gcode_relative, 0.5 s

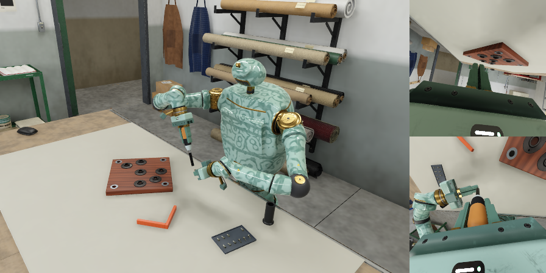R 457 -60 258, 1 41 -91, 0 -91 -41, 31. L 453 14 119, 0 -84 -54, 100 0 0, 3. Base. Camera 1249 939 863, -61 -68 -42, -75 66 4

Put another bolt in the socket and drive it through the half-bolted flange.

T1 G91 G1 X0.1 Y0.9 Z-2.8 A0.0 B0.0 C0.0 S0.3
T2 G91 G1 X0.0 Y0.0 Z0.0 A0.0 B0.0 C0.0 S0.4
